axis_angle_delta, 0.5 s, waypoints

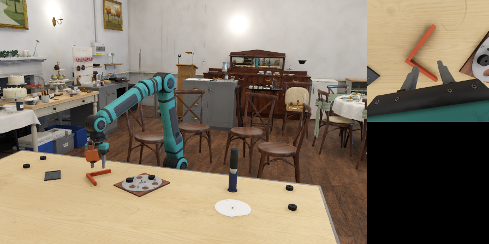R 505 -476 71, 1 1 -100, 24 97 1, 48. Base. Camera 2099 -322 671, -96 17 -23, 18 98 2

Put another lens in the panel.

position: -9.9 -18.9 -0.1; rotation: -0.03 -0.02 1.00 9.7
base: 0.0 0.0 0.0
